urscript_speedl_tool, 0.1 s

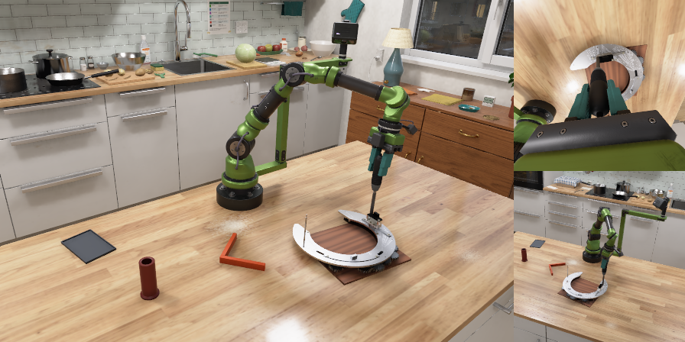R 384 525 1166, -12 99 -8, 54 0 -84, 31. Camera 747, 1 42 91, 100 -3 0

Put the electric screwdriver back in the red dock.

speedl(in_tool([-0.006, 0.001, -0.057, 0.00, 0.00, 0.00]), a=5)
rq_move(255)
